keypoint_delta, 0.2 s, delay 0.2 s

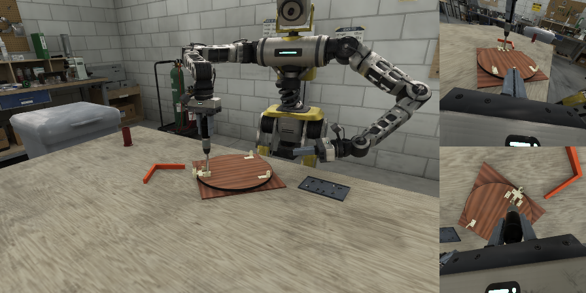R -61 297 890, 0 100 0, -87 0 49, 31. L 264 380 872, -97 15 19, 20 0 98, 2. Base. Camera 481, -1 37 93, 100 4 0

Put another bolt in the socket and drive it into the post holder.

R499505501492500504509500494 L500500500499500495501500504 B500500500
